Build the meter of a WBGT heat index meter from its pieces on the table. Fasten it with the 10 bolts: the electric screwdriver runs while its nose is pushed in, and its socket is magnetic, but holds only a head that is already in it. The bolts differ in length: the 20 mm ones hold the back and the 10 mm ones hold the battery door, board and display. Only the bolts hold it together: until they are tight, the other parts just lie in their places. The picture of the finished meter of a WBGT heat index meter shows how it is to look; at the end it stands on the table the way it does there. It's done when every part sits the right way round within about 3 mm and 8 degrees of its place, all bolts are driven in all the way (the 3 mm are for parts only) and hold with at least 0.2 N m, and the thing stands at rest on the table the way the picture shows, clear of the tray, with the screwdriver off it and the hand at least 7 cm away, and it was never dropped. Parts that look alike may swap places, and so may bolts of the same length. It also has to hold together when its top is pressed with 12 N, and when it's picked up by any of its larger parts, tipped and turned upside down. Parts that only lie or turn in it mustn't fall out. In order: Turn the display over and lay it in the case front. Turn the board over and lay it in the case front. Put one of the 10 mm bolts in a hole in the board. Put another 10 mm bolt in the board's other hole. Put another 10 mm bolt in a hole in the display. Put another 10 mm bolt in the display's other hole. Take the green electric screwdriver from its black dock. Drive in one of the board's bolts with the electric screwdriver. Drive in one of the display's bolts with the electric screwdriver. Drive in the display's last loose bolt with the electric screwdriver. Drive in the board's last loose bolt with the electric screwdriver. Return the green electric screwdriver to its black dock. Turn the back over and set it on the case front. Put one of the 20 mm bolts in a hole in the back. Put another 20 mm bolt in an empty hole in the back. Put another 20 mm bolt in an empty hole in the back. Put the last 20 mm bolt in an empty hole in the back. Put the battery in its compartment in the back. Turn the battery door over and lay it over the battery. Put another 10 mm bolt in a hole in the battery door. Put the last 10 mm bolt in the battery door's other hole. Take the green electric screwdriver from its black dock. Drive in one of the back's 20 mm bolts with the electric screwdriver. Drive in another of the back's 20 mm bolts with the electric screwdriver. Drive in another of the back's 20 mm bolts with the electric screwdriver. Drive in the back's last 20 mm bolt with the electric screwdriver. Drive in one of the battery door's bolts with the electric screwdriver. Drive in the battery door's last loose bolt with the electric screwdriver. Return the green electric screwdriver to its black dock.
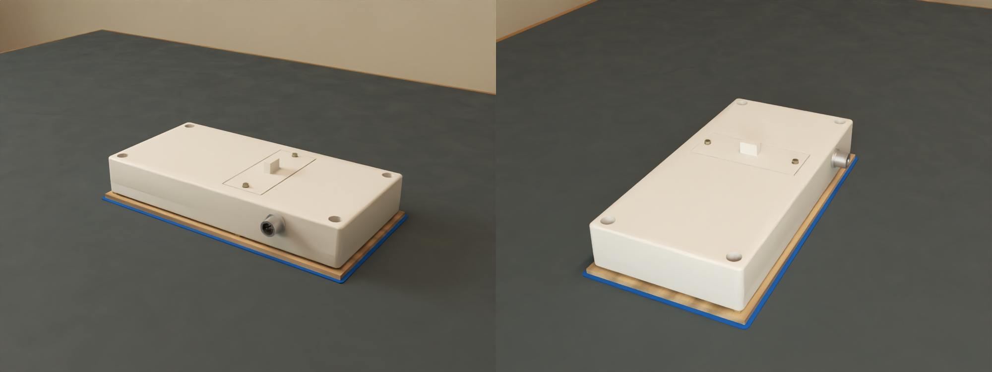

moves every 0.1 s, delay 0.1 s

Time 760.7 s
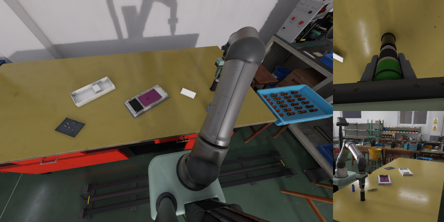C556 R593630410500600499599500516037e557547330

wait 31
R500497500
R500486500
R500475500
R500467500
R500466500
R500465500
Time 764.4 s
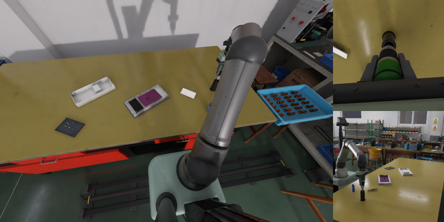C556 R592621410500600499599500516037e556546329

R501466501
R501466500
R497469499
R484475500500498500500
R469484500500496500500
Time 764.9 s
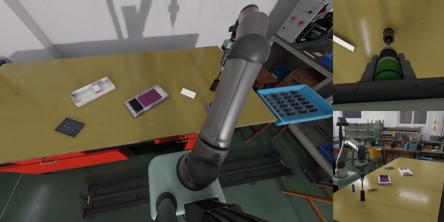C556 R592603410500600499599500515037e556544327

R457494499500495500500
R452501498500494500500
R450504497500493500500
R450504497500493500500
R450503498500494500500
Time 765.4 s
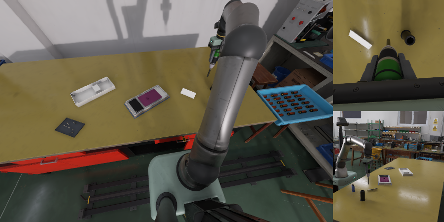C556 R569600410500600499597500526037e546537322

R449504498500494501500
R449504497500494501500
R450504497500493500500
R450503498500493500500
R452503498500494500500
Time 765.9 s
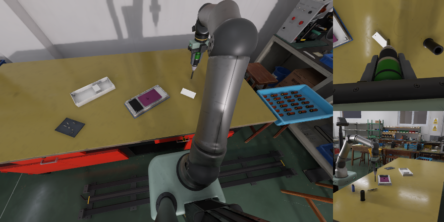C556 R542603409500600499593500537037e536533318

R452504498500494500500
R450504498500493501500
R449504498500493501500
R449505499500494500500
R448504499500494500500
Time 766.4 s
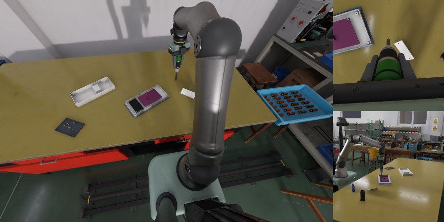C556 R514606407500600499587501549037e528534319

R449503499500493500500
R450503498500493500500
R451505498500494500500
R454506499500495501500
R462508499500495501500
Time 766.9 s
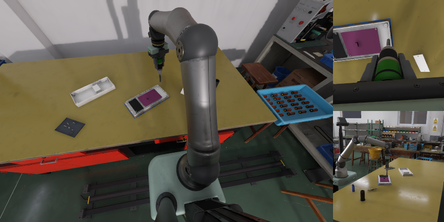C556 R486608407501600499581500559037e517538323

R478514499
R491515499
R498509500500499500500
hold
R500499500
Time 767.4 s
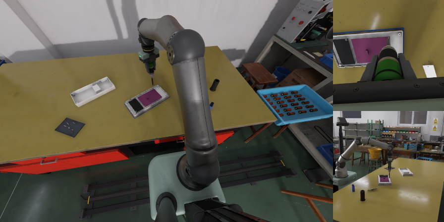C556 R475615407500600499578501563037e513541325

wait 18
R500500500
R501503500
R501505499
R500505499
R500504500
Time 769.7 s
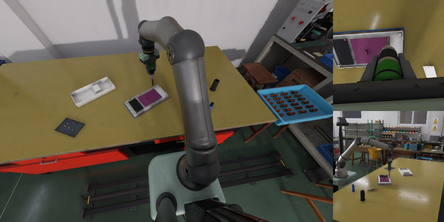C556 R475617406500600499578501563037e513541326

R500504500
R501503500
R500503500
R500503500
R500503499
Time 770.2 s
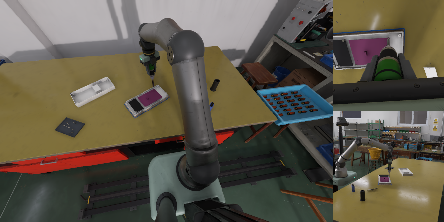C556 R475620407500600499578501563037e512542326

R501502499
R501502500
R500503500
R500504500
R500504500
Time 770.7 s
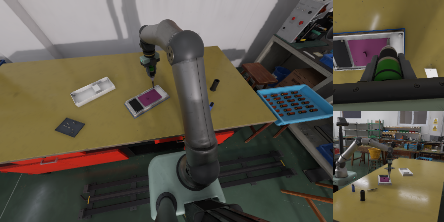C556 R475622406500600499578501563037e512542326

R500503500
R500502499
R500502499
R501502500
R501503500
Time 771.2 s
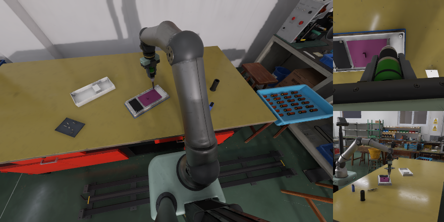C556 R475624406500600499578501563037e512542327

R500503500
R500503499
R500504500
hold
R500504500
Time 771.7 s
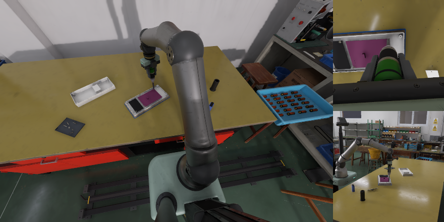C556 R475625406500600499578501563037e512542327

hold
hold
R500503500
R500504500
hold
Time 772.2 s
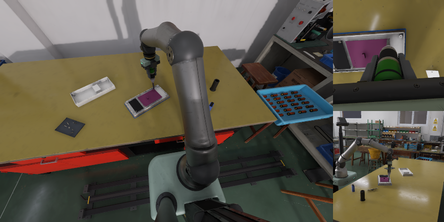C556 R475625406500600499578501563037e512543327

hold
R500504500
hold
hold
hold
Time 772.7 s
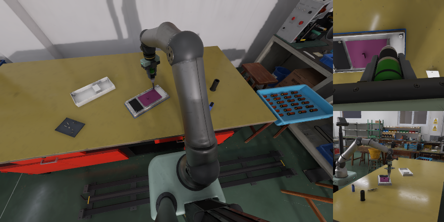C556 R475626406500600499578501563037e512543327

R500504500
hold
hold
hold
hold
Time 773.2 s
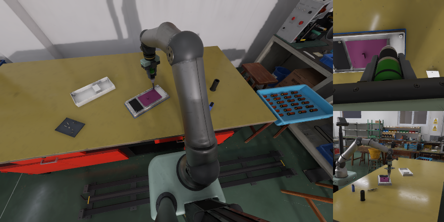C556 R475626406500600499578501563037e512543327

hold
hold
hold
R500504500
hold
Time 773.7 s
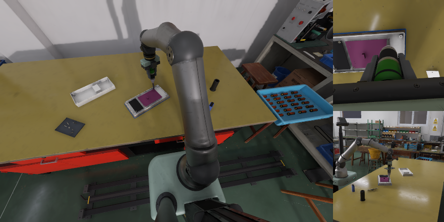C556 R475626406500600499578501563037e512543327

R500504500
R500505500
hold
hold
hold
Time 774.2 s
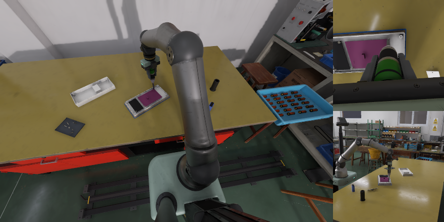C556 R475626406500600499578501563037e512543327

hold
R500504500
R500505500
hold
hold
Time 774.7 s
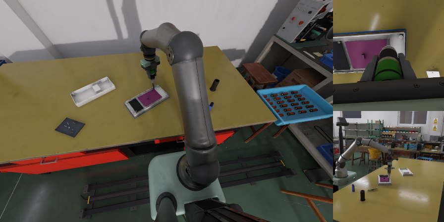C556 R475627406500600499578501563037e512543327

hold
hold
hold
R500504500
hold
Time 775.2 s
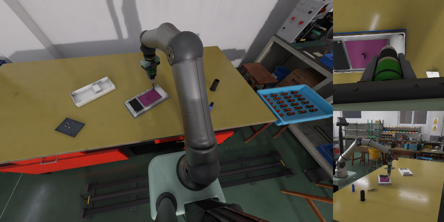C556 R475627406500600499577501563037e512543327

R500505500
hold
R500504500
hold
hold
